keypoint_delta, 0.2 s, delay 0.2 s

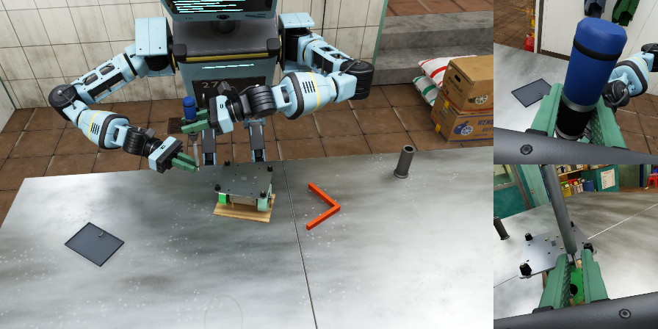R -180 790 862, 89 11 -45, -45 -1 -89, 14. L -179 635 856, -96 25 -10, -10 0 99, 31. Base. Camera 948, -2 67 74, 100 3 0

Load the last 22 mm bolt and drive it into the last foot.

R487496498489521480489521490 L526492481503499470496499530
